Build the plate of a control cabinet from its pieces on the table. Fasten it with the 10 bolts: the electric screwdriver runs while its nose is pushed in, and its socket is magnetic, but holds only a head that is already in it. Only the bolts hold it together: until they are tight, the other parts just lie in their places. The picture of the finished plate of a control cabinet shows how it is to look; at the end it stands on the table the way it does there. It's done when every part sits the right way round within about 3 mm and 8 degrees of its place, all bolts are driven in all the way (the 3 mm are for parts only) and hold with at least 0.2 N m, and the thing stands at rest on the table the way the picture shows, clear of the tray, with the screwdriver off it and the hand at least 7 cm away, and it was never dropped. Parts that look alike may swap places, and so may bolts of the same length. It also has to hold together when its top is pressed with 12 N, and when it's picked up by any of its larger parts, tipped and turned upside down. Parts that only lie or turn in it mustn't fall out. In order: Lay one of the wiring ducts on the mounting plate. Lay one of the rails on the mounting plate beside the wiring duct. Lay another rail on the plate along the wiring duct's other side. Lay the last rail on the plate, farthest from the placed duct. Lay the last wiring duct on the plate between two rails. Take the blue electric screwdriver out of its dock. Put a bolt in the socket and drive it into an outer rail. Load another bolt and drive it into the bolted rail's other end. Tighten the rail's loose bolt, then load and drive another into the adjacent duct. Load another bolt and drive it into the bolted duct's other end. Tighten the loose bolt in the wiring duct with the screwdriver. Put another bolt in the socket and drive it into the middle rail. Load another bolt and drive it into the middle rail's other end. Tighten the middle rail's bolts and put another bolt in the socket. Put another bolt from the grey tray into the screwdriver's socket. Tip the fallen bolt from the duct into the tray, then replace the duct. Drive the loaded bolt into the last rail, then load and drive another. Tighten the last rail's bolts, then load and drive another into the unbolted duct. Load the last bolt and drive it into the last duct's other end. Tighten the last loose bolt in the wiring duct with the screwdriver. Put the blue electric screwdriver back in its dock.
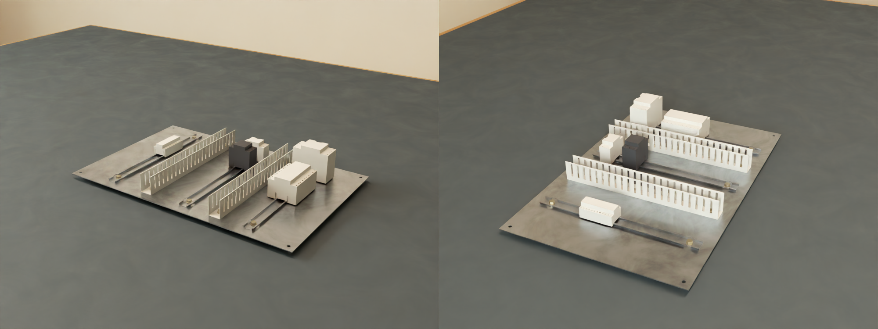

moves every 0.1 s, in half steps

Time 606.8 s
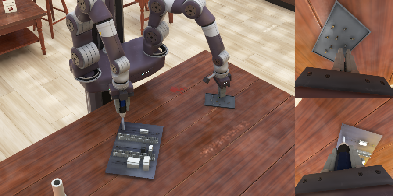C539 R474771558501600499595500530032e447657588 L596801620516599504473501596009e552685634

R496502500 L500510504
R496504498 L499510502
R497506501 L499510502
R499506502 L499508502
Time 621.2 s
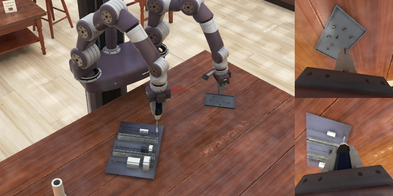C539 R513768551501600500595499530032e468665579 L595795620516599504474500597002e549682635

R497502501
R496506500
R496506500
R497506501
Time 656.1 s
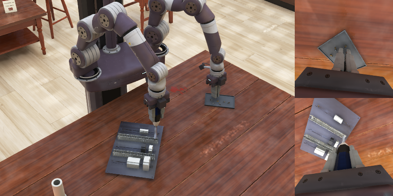C539 R511765538501600500584500554032e468666573 L587800618506600493580500560008e552682635

hold
hold
hold
hold
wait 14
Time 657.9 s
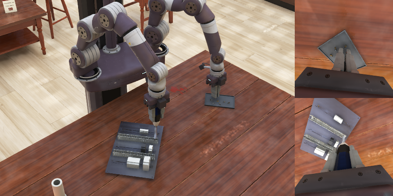C539 R511765538501600500584500554032e468666573 L587800618506600493580500560008e552682635

hold
hold
hold
hold
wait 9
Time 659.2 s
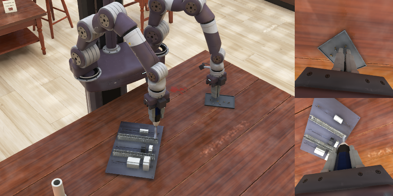C539 R511765538501600500584500554032e468666573 L587800618506600493580500560008e552682635

R497498501
R496502503
R496506503
R497506501
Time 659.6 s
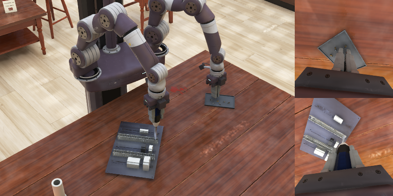C539 R511766538500600500584500554032e468666573 L587800618506600493580500560008e552682635

R498506499
R498508499
R497508501
R496506503
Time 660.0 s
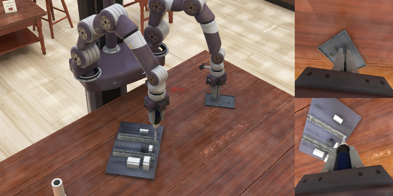C539 R511769538500600500584500554032e469667572 L587800618506600493580500560008e552682636

R496504503
R497502501
R497502501
hold
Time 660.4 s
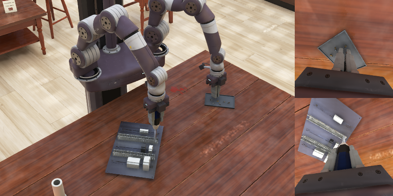C539 R510770538500600500584500554032e469668572 L587800618506600493580500560008e552682636

R498500499
R498500499
R498502499
R499502502
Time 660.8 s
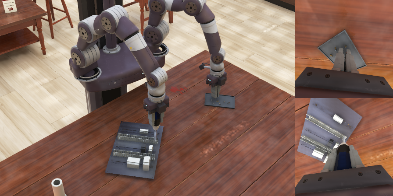C539 R511771538501600500584500554032e470669572 L587800618506600493580500560008e552682636

R499500502
R497500501
R497502501
R497496501
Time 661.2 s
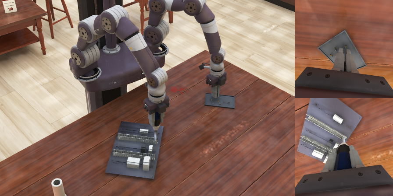C539 R511771538501600500584500554032e470669571 L587800618506600493580500560008e552682635

hold
hold
hold
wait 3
R498498504 L499502502
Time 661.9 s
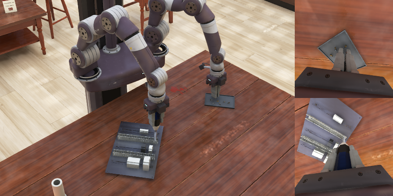C539 R511771538501600500584500554032e470669571 L587800618506600493580500560008e552682636

R499500506 L501506503500498500500
R498500504 L501510503
R496500498 L501512503
L499510502
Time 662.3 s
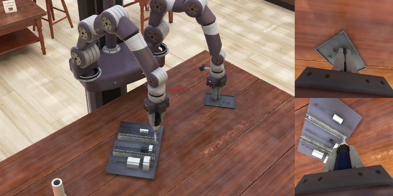C539 R511771538501600500584499554032e470669572 L588803618505600493579500561008e554684635

R502500501 L497506501
R500500504 L496504500
R495500504 L498500499
hold
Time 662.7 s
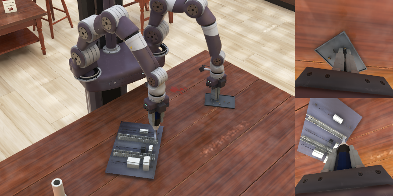C539 R511771538501600499584500554032e470669572 L588803618505600493579500561008e554685635

R498500499
R500500500
R499500506
R498500508
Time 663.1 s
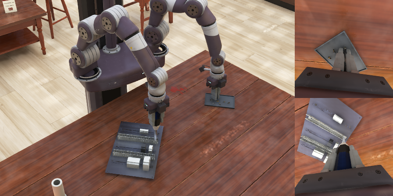C539 R511771538500600499584500554032e470669572 L588803618505600493579500561008e554685635

hold
hold
hold
R497500505
hold
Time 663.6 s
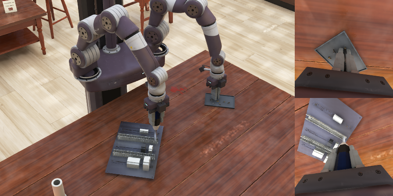C539 R511771538500600498584501554032e470668572 L588803618506600493579500561008e554685635

R496500503
R497500501 L497500501
R498502499 L497502501
R498504499
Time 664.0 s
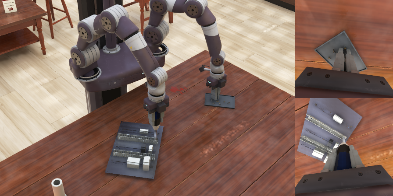C539 R511771538501600499584500554032e470668572 L588803618506600493579500561008e554685635

R498506499
R497508501
R497506501
hold
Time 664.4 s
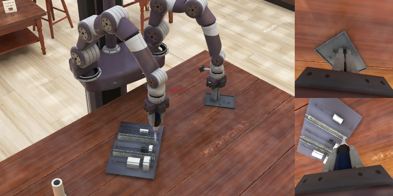C539 R511772538501600500584500554032e470669571 L588803618506600493579500561008e554685635

hold
hold
hold
hold
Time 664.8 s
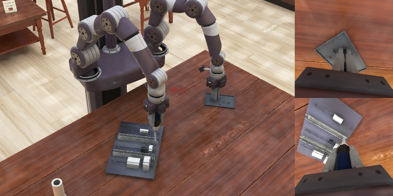C539 R511772538501600500584499554032e470669571 L588803618506600493579500561008e554685635

hold
R499504502
hold
hold
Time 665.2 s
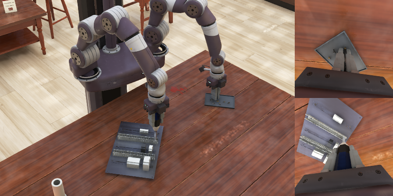C539 R511772538500600500584500554032e470669571 L588803618506600493579500561008e554685635

R497504501
hold
R497500501
R497494501
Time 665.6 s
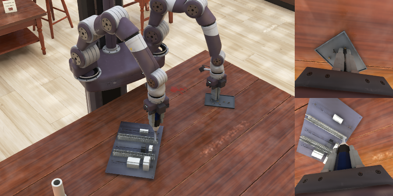C539 R511772538501600500584500554032e470669571 L588803618506600493579500561008e554685635

R497494501
hold
hold
hold
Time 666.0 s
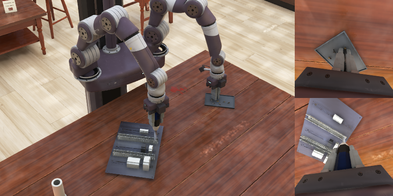C539 R511771538501600500584499554032e470669571 L588803618506600493579500561008e554685635

hold
hold
hold
R497496501
R497486501 L500500500
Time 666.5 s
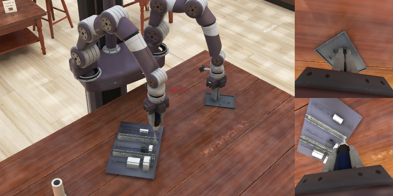C539 R511771538501600500584499554032e470669571 L588803618506600493579500561008e554685635

R497476501 L500500500500500500503
R497468501 L500500500498500499503
R499468502 L497500501498500499496
R497478501 L496500503
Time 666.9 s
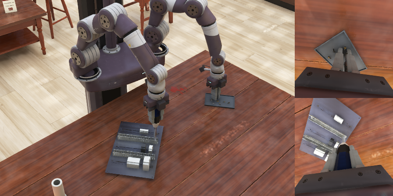C539 R510766538501600500584500554032e468667573 L588803618506600492579500561005e554685635

R497490501 L495500504
L494500506
L493500505
hold
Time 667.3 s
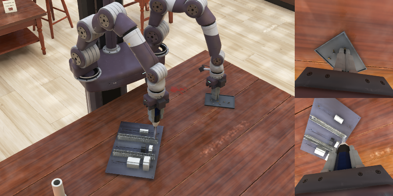C539 R510766538501600500584500554032e468666573 L588803618506600492579500561004e554685635

hold
hold
L497500501502500501495
hold
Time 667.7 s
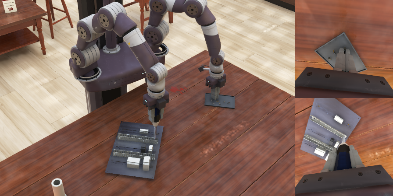C539 R510765538501600500584500554032e468666573 L587803618506600492579500561004e554685635

L499500502
hold
hold
L497496501
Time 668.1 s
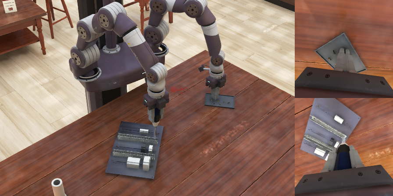C539 R510766538501600500584500554032e468666573 L587803618505600493579500561002e554685635

L498492499
L498482499
L499472502
L499466502
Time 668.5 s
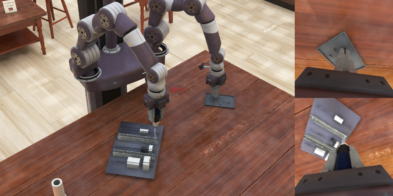C539 R510766538500600500584500554032e468666573 L587799619506600493579500561002e552682636

L499466502
L499478502
hold
hold
L497498501
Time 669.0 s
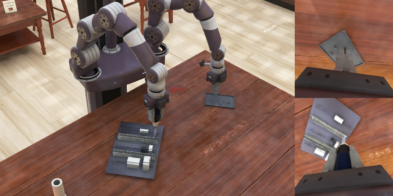C539 R510766538501600500584500554032e468666573 L587796619505600493579500561002e551679637

hold
hold
hold
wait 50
R499492502 L496496498500498500500
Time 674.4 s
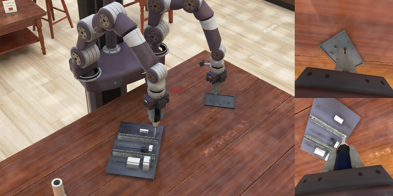C539 R510766538500600500584500554032e468666573 L587796619505600493579500561002e550679637

R499486502 L493496496499494502500
R499476502 L486494492499486506500
R499468506501500498500 L478488486497478510500
R502464513506500494500 L470486479498470512500
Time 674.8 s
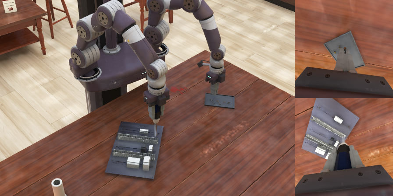C539 R511761539501600501584498554032e466665574 L584795616502600492571504570002e550679636

R504468523512498491500 L465486476499468513500
R506476531518498485500 L463486475500466516500
R508486539521498482500 L466484475499466518500
R510492544523498479500 L466484475499464518500
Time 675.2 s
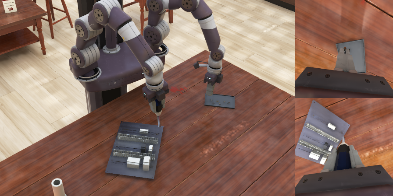C539 R512757544511599511583485554032e463662576 L578792611493599492553510584002e548677634

R512492548522500476500 L466486475500464516500
R494498490494500506500 L507502508500510496500
R487502470
hold
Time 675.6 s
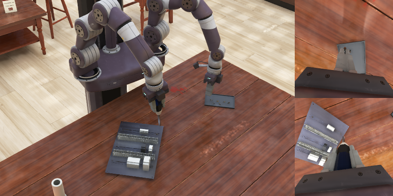C539 R513757545512598514582483554032e463662576 L577792611492599492550511586002e548677634

hold
L497496501
R496494500
R500494509503502495500 L493494496499494502500
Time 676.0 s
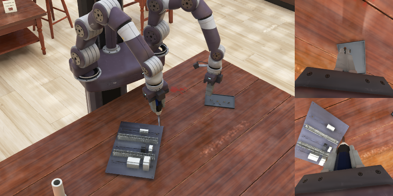C539 R513757545512598513582483554032e463662576 L577792611492599492550511586002e548677633

R505492521508502489500 L485492490501484507500
R509490534514502483500 L477488483501476510500
R509490542519502478500 L470486479502472513500
R509490542517502477500 L470486479501472514500
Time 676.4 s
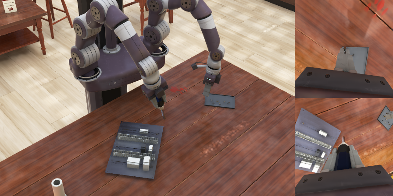C539 R515756553525594523580467550032e460661577 L572790607486599492533513593002e547675632

R507490538516502479500 L472488480499474513500
R510488540516504479500 L472490480502472513500
R514488549516508475500 L469488478504470514500
R516488554514512474500 L466484475505468516500
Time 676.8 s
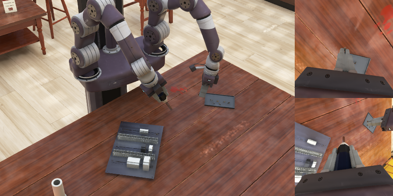C539 R518755560539587530576451543032e457660579 L567788603480597490514513598002e546675630

R515488556513514473500 L465482476506466519500
R516486559510516474500 L465484476507466520500
R517488560506520476500 L464484474508468518500
R517490557503522479500 L464484474508470518500
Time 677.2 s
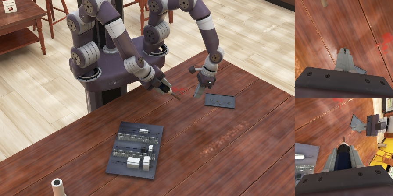C539 R522753574559575528569434529032e452659586 L559784597468594489486507599002e546674628

R516494554502522483500e483496536 L467484477506470517500
R517502544501518489500 L473488483507476513500
R518510533499512493500e509500512 L482492488504484509500
R515512522499506497500 L489496494502492505500e498504499
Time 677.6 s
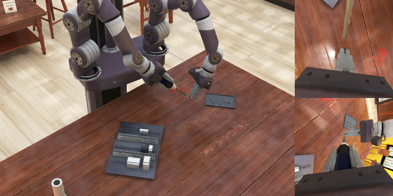C539 R526754581567571521567429522032e451659591 L555782593462592488471501596002e546673626

R510508510e514502499
R504504505
hold
hold
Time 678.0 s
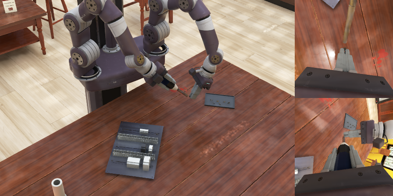C539 R528756583567571521568429521032e453659591 L554782593461591487470500595002e546673626

hold
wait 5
R497496501501502498500
hold
hold
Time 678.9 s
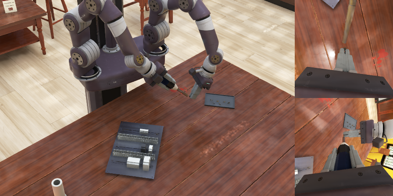C539 R528755583568570521567429520032e453659591 L554782593461591487470500595002e546673626

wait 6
R498498504
R502500505
R504502509
R506506510
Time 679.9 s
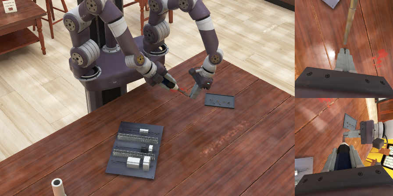C539 R529756584568570520567429520032e453660591 L554782593461591487470500595002e546673626

R506506510
R505502507 L500496500
R502500505
L497498501
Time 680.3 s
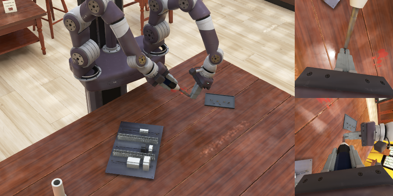C539 R530757585568570520567429520032e455661591 L555782593461591487470501595002e546673626

hold
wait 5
R498498499
R501500498
R503500499
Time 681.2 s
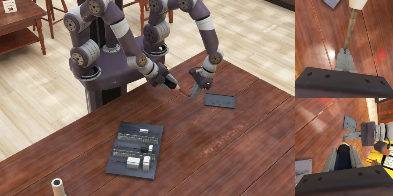C539 R530758585568570521567429520032e455661591 L554782593461591487470500595002e546673626

R504502500
R504502502
R503504504
R505506503498500499500
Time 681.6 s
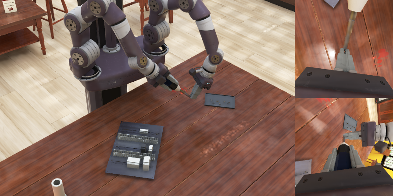C539 R531759585568570521567429520032e456661591 L555782593462592488470501595002e546673626

R505506503
R505506503
hold
hold
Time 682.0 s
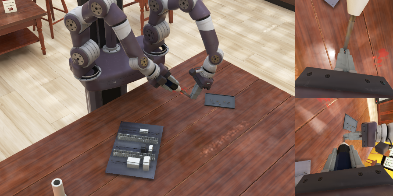C539 R532760585568570521567429521033e457662591 L555783593462592488470500595002e546673626

R500498500
R497496501
R500492500
R498490499 L493498501
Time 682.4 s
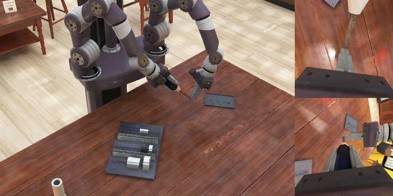C539 R531760585567572520568430521032e457662591 L555782593462592488470501595000e545673626

R497496501500500500500 L497498501500500500500
hold
hold
hold
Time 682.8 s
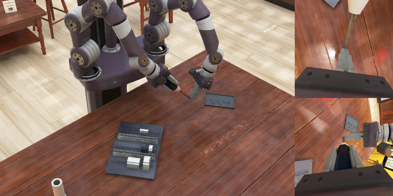C539 R531760585566572521569431521032e457661591 L555782593462592488470501595000e545673626

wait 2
R497496501501500498500
R498494499500500496500
R498490499501500494500
hold
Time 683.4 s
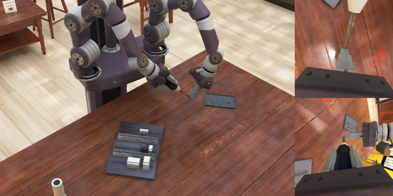C539 R531759585567571521568429521032e456662591 L555782593462592488470501595000e545673626

hold
hold
hold
hold
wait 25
